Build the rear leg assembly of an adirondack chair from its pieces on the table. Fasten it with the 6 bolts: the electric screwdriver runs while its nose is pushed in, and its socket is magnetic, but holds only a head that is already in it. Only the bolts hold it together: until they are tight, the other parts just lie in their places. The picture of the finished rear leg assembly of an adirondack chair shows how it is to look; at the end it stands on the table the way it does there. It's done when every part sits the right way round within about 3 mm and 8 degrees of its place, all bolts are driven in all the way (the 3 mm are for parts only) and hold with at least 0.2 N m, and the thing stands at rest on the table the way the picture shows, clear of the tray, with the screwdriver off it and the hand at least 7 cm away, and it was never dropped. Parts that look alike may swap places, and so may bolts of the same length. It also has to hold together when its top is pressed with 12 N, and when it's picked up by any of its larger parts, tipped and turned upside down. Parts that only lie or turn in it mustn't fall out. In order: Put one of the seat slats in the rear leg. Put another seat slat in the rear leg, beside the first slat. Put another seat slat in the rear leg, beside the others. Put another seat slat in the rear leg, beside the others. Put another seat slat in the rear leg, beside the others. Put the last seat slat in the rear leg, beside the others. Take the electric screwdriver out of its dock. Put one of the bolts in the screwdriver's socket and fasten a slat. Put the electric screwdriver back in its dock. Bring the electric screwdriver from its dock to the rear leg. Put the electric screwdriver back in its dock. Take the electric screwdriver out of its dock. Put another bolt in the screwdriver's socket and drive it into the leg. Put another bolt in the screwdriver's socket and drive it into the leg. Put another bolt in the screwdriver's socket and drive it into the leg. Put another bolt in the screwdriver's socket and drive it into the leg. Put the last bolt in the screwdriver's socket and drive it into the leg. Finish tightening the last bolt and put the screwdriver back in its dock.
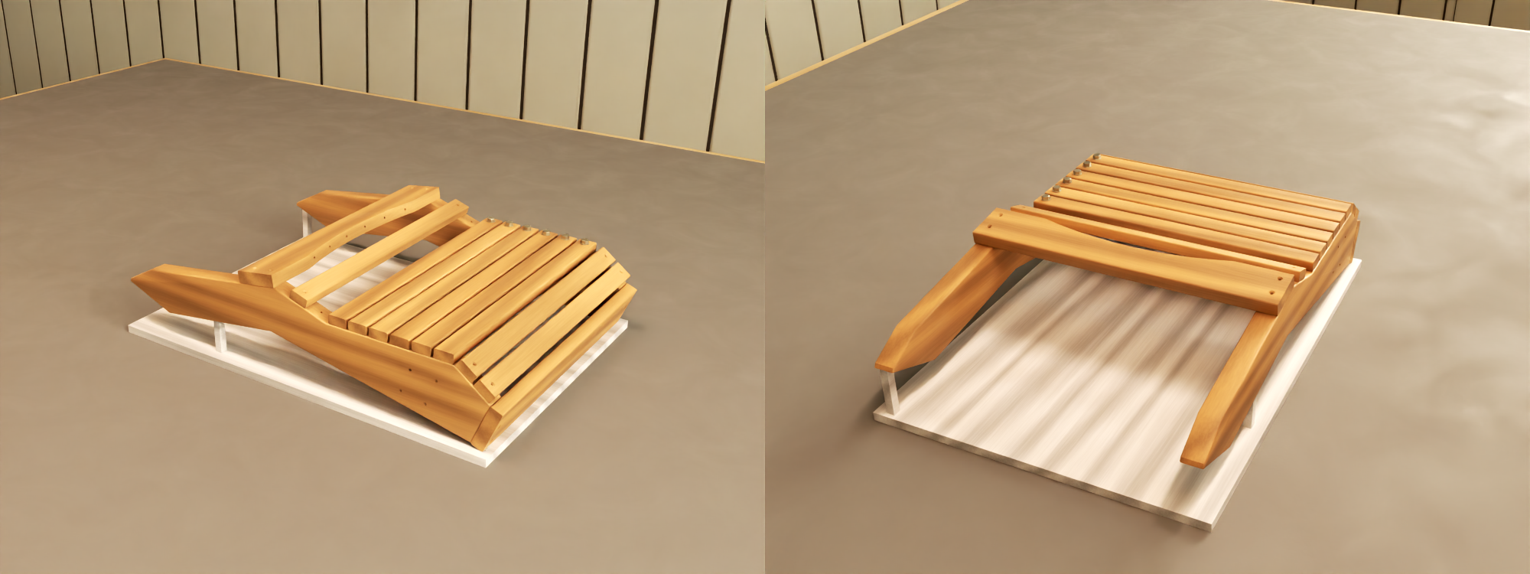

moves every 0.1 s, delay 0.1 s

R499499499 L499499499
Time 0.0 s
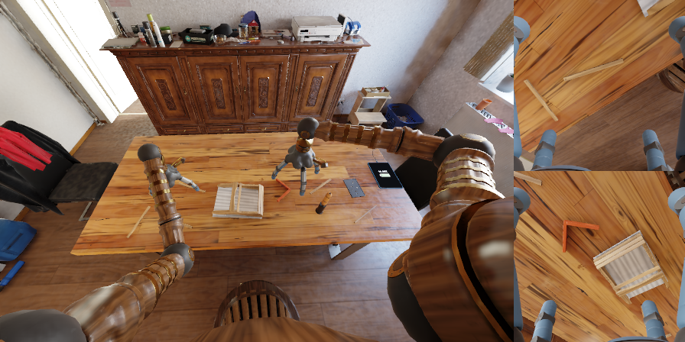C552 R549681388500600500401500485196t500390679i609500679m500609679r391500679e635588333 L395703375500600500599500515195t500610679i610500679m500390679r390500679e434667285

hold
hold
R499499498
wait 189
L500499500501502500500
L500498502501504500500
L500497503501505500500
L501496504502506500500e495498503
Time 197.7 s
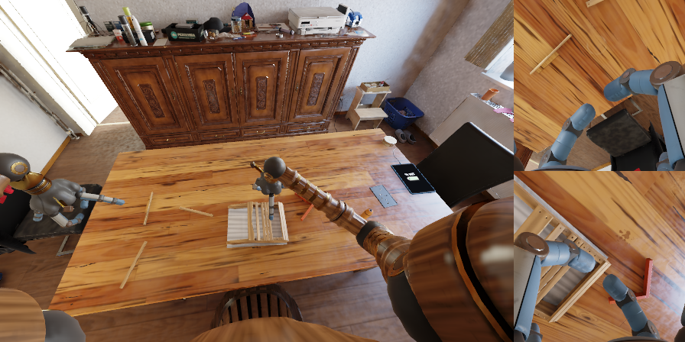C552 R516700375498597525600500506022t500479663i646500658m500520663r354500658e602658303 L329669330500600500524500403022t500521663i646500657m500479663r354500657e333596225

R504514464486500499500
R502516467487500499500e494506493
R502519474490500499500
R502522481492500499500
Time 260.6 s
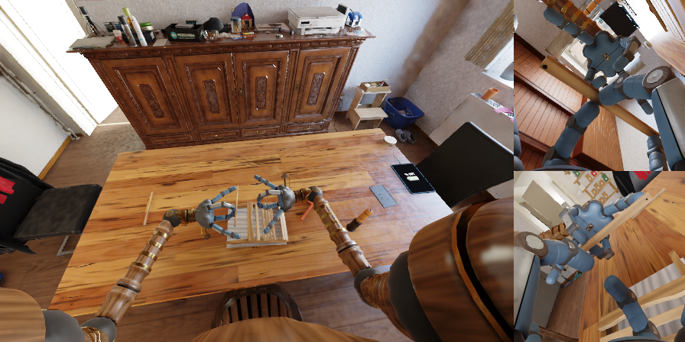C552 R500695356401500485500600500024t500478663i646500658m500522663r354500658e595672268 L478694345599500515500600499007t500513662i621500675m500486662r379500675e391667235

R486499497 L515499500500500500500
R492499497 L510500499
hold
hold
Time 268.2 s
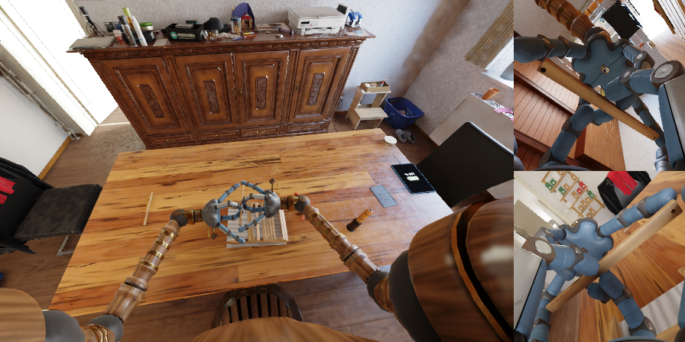C552 R483694354400501500501600498007t500486662i621500675m500513662r376500673e603669266 L484694346599500515500600500025t500522663i643500660m500478663r359500661e394669236

L495499498i501500499m500501500
L491498497
L485496497
L479494497
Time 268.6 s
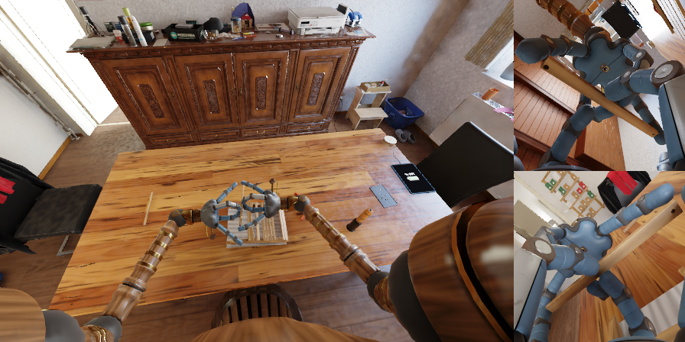C552 R483694354400500500501600498007t500486662i621500675m500513662r379500674e603669266 L482694345599500515500600500024t500522663i645500658m500478663r354500657e393668235

L472493495
L468493494
L467492495e485492496
L468491496
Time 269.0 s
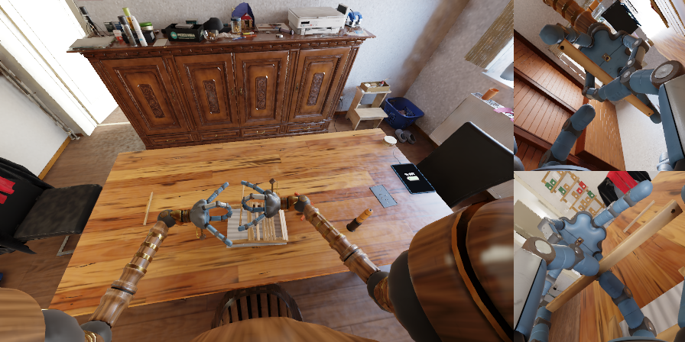C552 R483694354400501499501600498007t500486662i621500675m500513662r379500674e603669266 L470691344599500515500600499024t500522663i646500658m500479663r354500657e388666232

L467490496499500502500
L465490495498500504500
L460490494495500507500e470480495
R500499499500500499500e505497504 L455490495493500510500
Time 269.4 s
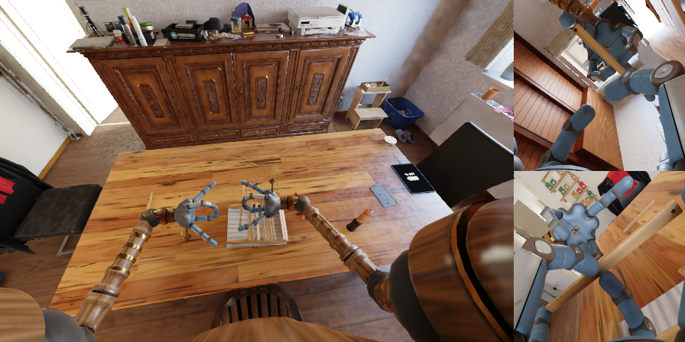C552 R483694354400501500501600498007t500486662i621500675m500513662r379500674e603669266 L455687342599503515497600498024t500522663i646500658m500479663r354500657e381661230

R500499499501500496500e516492510 L452490495491499514500
R501499499501500491500 L451490495489498516500
R501498498501500484500 L449490494489498517500e459459497
R501497498501500478500 L449490494489498516500
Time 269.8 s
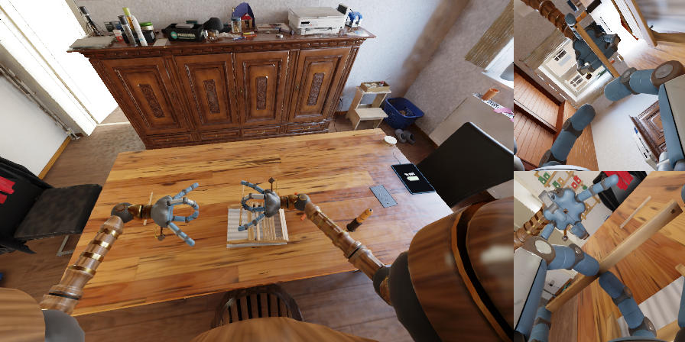C552 R483694354401511499511599498007t500486662i621500675m500513662r379500674e613664271 L431684340595528515474595481024t500522663i646500658m500479663r354500657e359643226

R501496499501500476500m499496498 L455490494490497515500e468461499
R501496500501500475500 L462490495492497513500
R501496499501500475500 L464491496493497513500e476466500
R500495499502499476500m500495497e510466553 L464492497493497513500
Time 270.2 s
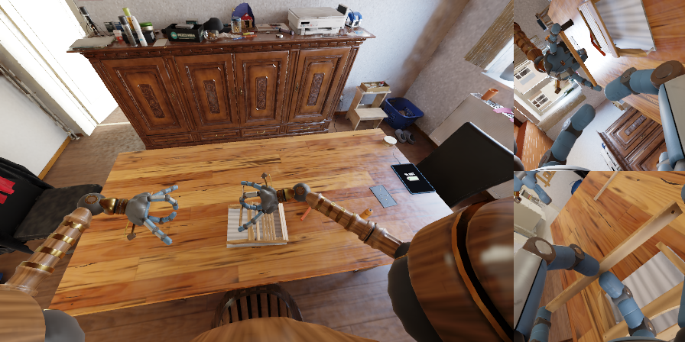C552 R483695354409542499542591500007t500486662i621500675m500513663r379500674e626651288 L413681338587548513458585468024t500522663i646500658m500479663r354500657e349631225

R499496499502499476500t500503498e494481542 L464492497493496513500
R498497499501500474500 L463492497493495513500
R498497499501500472500e469496542 L460491496493495514500e482463503
R498497500501499470500e455508537 L459491495492495515500
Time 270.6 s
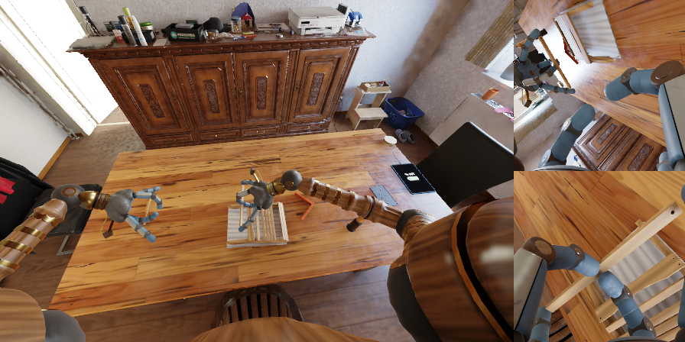C552 R483694353431572499572569502007t500487662i621500675m500513663r379500674e626639308 L396678336574566512445571456024t500522663i646500658m500479663r354500657e340616225

R498498500501499471500e447511534 L461491494493495515500
R498499499501499472500e444509533 L463492494494494514500
R499500498501499473500e442506531 L460491494493493515500
R499500497500499474500 L455490494493493517500
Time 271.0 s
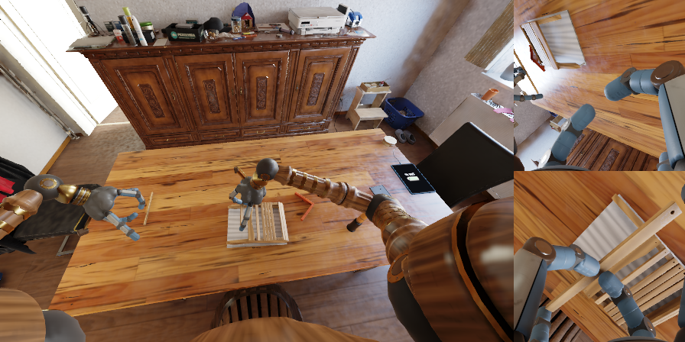C552 R484694354467594500594533504007t500487662i621500675m500513663r379500674e606643323 L378676334558581509436552444024t500522663i646500658m500479663r354500657e334599224

R499499498500499478500 L452490495493492518500
R500499499500499485500 L452491496494492519500e493464508
R501500498500499492500 L452491496494492519500
R502500498500500496500 L452490495495491519500e495468509
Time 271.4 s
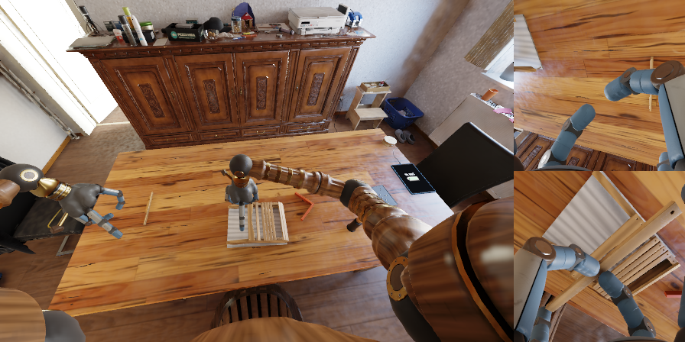C552 R484694354497600501600503505007t500487662i621500675m500513663r379500674e588639335 L356673332533594505433528431024t500522663i646500658m500479663r354500657e331583226

R502500498500500499500e495501502 L456491495496492518500
L462492496497493515500
L471494497498494512500
L482498497499496508500
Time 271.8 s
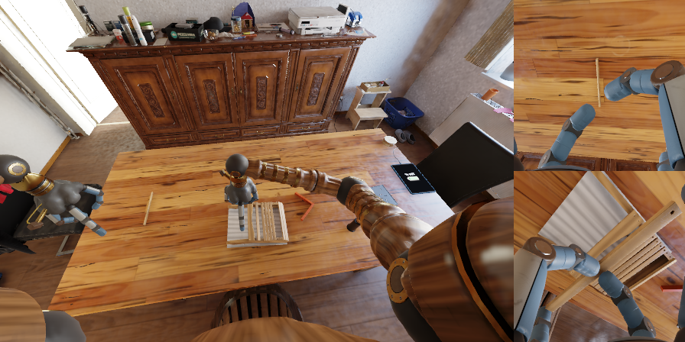C552 R484694354500600501600500506007t500487662i621500675m500513663r379500674e586639336 L334669330508600502438506422024t500522663i646500658m500479663r354500657e329570228

L491498499499498505500
hold
hold
hold
